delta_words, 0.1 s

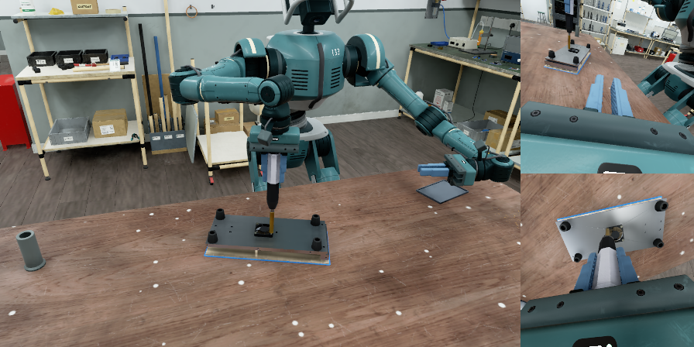R 35 436 815, -1 100 0, -100 -1 6, 29. L 473 501 981, -100 6 6, 6 0 100, 14. Base. Camera 656, 0 47 89, 100 -1 0

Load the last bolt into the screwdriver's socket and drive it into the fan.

R down 5 tipaway 0 close 29 L left 1 down 2 tipaway 0 B500500500
